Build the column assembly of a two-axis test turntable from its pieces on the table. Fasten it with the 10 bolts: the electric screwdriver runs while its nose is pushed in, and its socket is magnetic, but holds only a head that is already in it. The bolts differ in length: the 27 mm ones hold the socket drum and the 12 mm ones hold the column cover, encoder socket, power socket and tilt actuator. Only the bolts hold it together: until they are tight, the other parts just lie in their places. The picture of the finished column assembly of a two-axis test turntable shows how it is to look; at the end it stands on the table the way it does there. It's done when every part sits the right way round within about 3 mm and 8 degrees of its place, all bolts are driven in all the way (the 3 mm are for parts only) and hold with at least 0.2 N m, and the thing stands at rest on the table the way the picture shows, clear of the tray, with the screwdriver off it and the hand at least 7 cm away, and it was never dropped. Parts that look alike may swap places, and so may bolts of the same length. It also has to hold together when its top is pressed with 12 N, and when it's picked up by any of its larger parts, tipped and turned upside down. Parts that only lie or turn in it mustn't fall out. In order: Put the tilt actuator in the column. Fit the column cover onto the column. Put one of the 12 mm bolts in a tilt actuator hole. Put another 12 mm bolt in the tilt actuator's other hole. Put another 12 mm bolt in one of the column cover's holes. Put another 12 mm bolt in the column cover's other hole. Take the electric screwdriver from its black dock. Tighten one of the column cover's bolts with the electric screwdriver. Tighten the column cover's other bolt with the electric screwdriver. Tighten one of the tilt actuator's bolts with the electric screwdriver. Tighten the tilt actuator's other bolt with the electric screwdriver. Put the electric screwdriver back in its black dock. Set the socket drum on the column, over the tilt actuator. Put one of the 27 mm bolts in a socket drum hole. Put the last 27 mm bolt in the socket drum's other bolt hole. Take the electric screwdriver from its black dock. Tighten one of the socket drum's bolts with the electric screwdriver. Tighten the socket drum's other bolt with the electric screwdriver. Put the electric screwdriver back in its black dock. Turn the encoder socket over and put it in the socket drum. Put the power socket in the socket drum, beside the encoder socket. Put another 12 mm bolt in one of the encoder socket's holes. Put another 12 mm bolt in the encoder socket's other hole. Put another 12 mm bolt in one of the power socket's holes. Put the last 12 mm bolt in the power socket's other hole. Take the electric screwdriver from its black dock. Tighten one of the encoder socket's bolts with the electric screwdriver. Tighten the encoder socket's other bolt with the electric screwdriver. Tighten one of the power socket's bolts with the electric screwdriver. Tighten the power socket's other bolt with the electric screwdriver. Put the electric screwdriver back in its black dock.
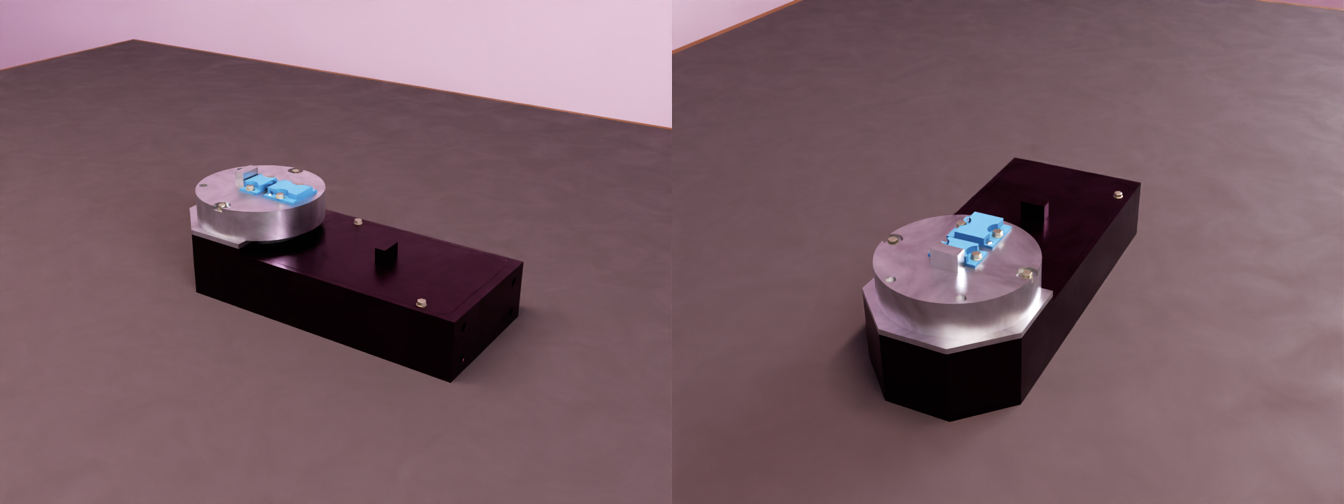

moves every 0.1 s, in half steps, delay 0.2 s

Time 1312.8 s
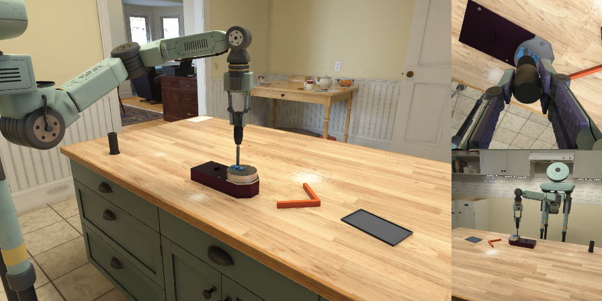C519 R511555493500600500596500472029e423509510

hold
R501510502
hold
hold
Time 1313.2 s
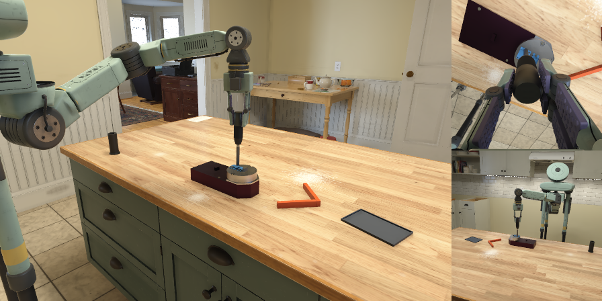C519 R511555493500600500596500473029e423509510

hold
hold
hold
hold
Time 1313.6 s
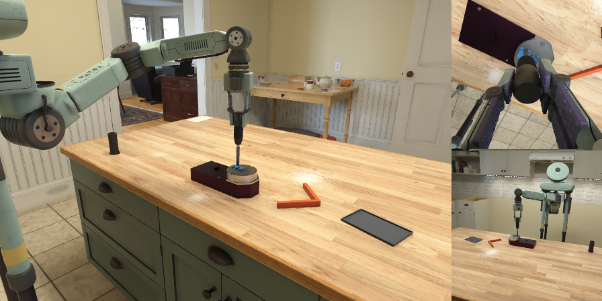C519 R511555493500600500596500472029e423510510

hold
hold
hold
hold
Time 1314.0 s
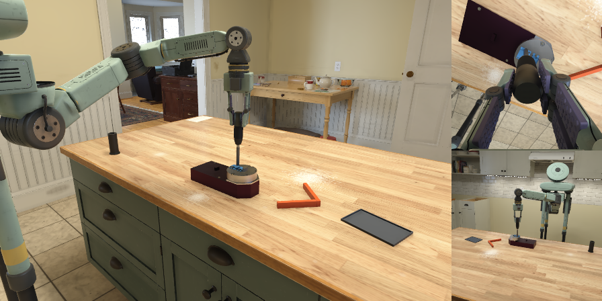C519 R511555493500600500596500472029e423510510

hold
hold
hold
hold
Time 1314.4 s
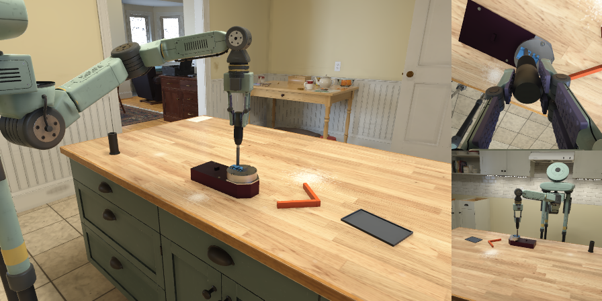C519 R511555493500600500596500472029e423510510

hold
hold
hold
hold
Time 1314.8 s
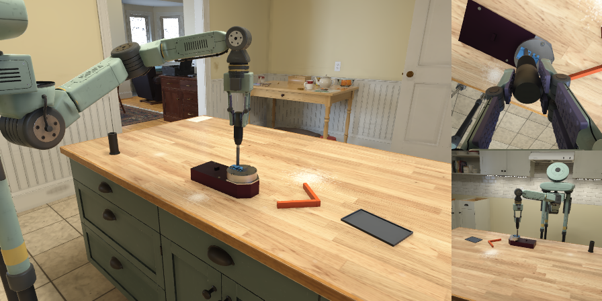C519 R511555493500600500596500473029e423510510

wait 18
R501504502
R501496502
R500490500
R500486500
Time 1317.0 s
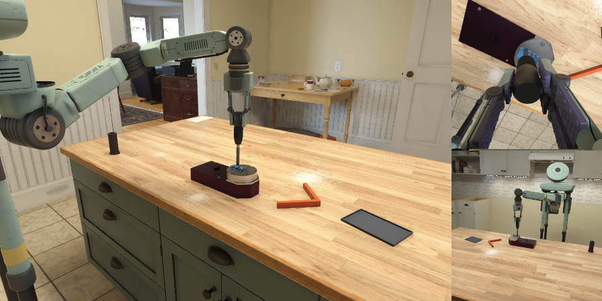C519 R511555493500600500596500472029e423509510

R498474497
R493464495
R484472482
R474486467500500497500
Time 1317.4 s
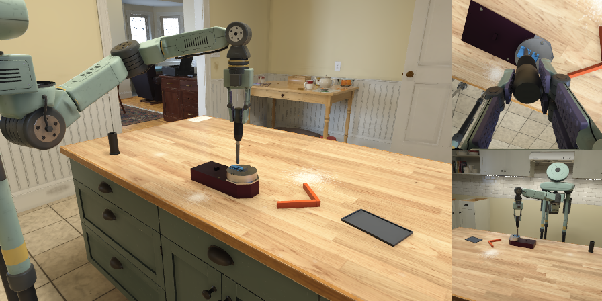C519 R510551493500600500596500472029e423508509

R473498465
R481504476e488508514
R491506489e500522513
R496508495
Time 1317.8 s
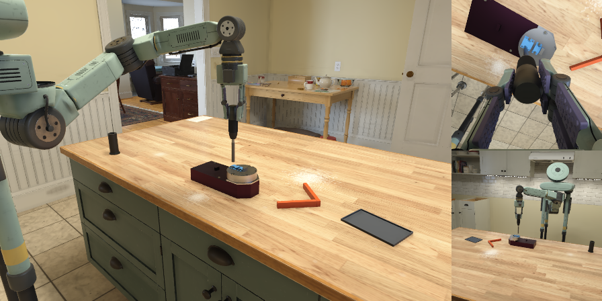C519 R505549487502600501596499472029e419506511

R499506498e502516506
R500500500
hold
hold
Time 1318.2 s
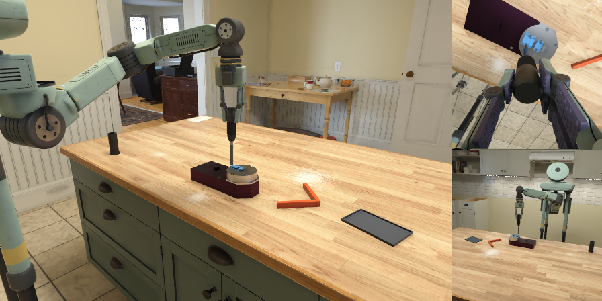C519 R505550486501600501596499472029e420509512

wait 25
R500500500
R501506507
R501510512
R503510510
R502506503
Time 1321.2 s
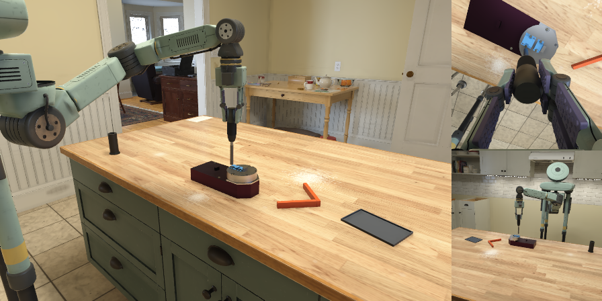C519 R505551487501600501596499472029e420509512

R500504500
R500504500
R501502502
R502502503
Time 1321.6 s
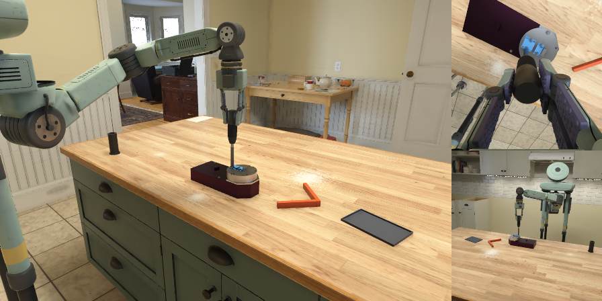C519 R506553488501600501596499472029e420510513

hold
R501504502
R501506502
R501508502
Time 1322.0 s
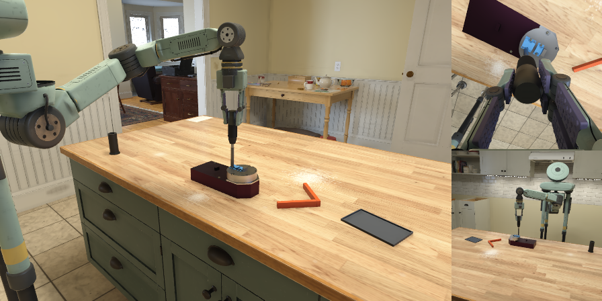C519 R506553488501600500596499472029e420511513

R503510500
R502510499
R500508500
R500510500
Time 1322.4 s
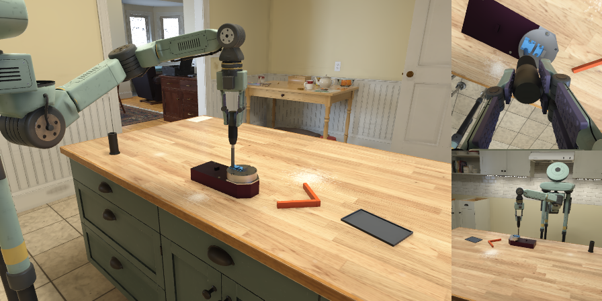C519 R506554488501600501596499472029e420511513

hold
hold
hold
hold
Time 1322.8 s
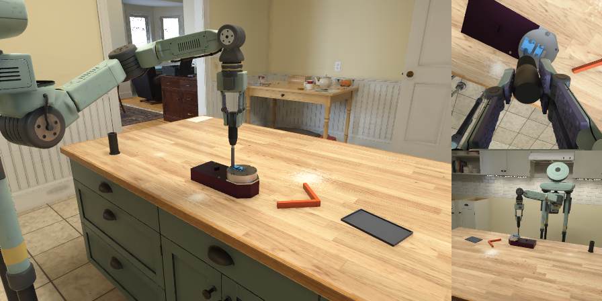C519 R506554488501600501596499472029e420511513

R497508500
hold
hold
R500508500498500501500
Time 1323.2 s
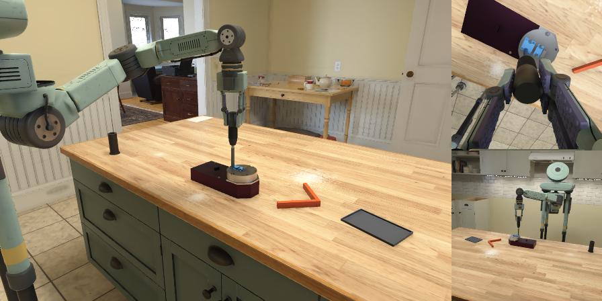C519 R506554488502600501596499472029e420511513

hold
hold
hold
R500508500
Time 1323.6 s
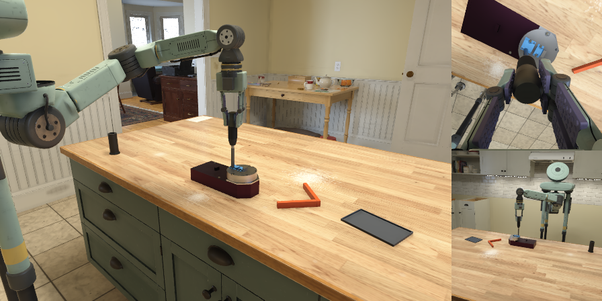C519 R506554488502600501596498473029e420511513

hold
hold
hold
hold
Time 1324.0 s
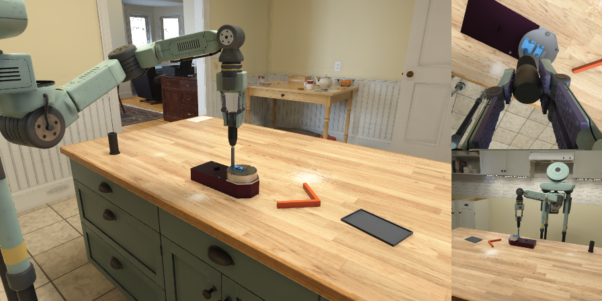C519 R506555488502600501596499473029e420511513

R499510498
hold
hold
hold
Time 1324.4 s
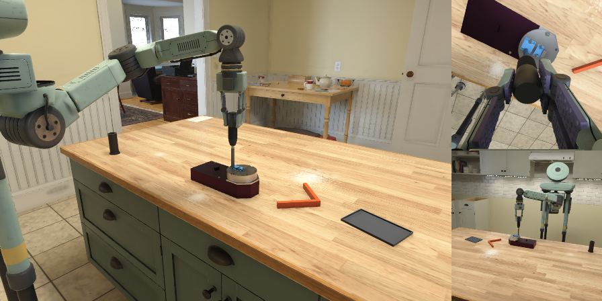C519 R506555488502600501596498473029e420511513

hold
hold
hold
hold
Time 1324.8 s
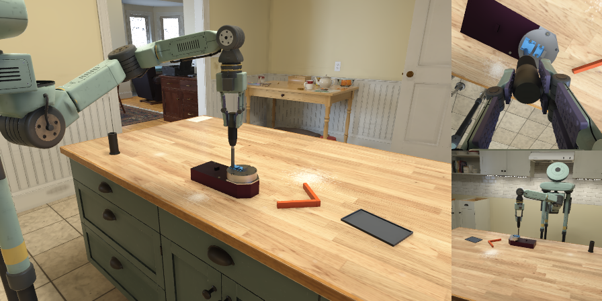C519 R506555488502600501596498473029e420511513

hold
hold
hold
hold
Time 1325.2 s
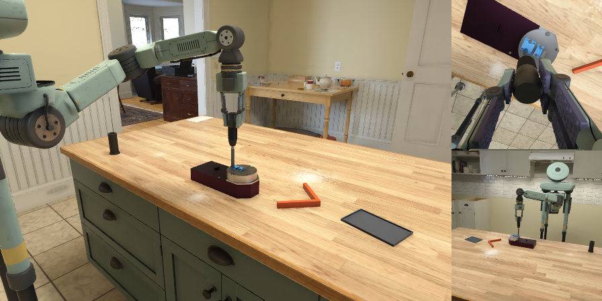C519 R506555488502600501596498473029e420511513

hold
R500508500
hold
hold
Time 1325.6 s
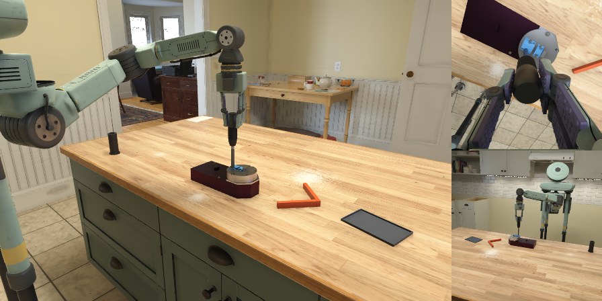C519 R506555488502600501596498473029e420511513

R499508498
hold
hold
R500508500
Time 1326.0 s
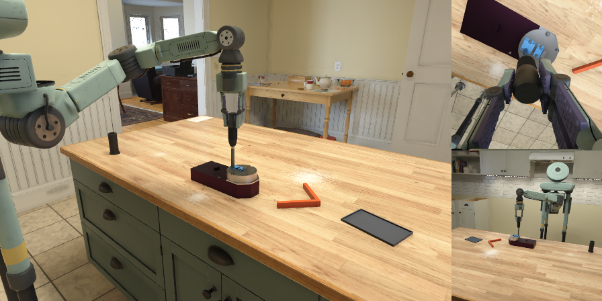C519 R506555488502600501596498473029e420511513

R502508499
hold
hold
R500508500
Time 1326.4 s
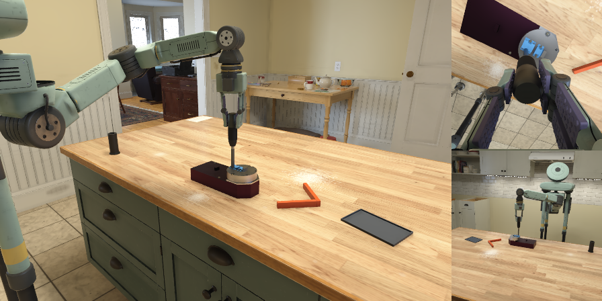C519 R506555488502600501596498473029e420511513

hold
hold
hold
hold
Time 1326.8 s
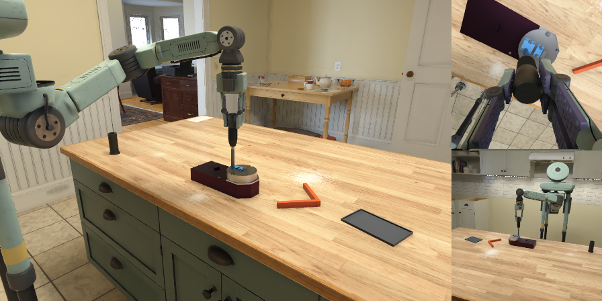C519 R506555488502600501596499473029e420511513

hold
hold
hold
hold
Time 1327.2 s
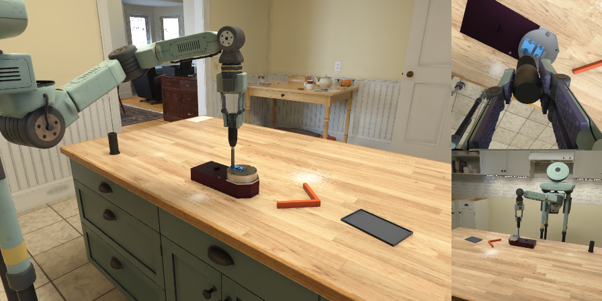C519 R506555488502600501596499473029e420511513

hold
hold
hold
hold
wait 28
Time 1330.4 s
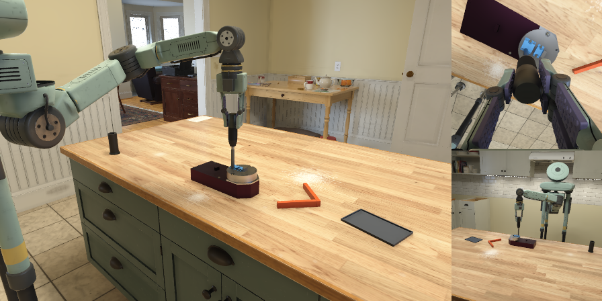C519 R506555488502600501596499473029e420511513

hold
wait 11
R500504500
R500496500
R500488500
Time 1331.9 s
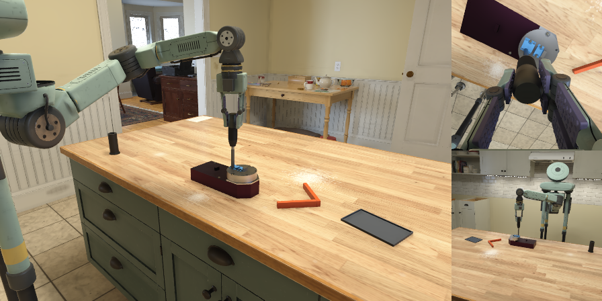C519 R506555488502600500596499473029e420511513

R499482498
R488472507
R474470518
R456472532
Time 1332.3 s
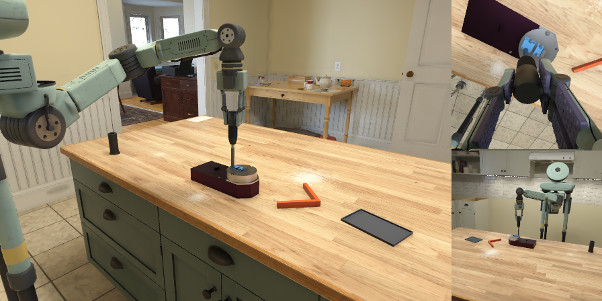C519 R506553488501600500596499472029e420511513

R443472540
R430468553
R423466561
R419466562
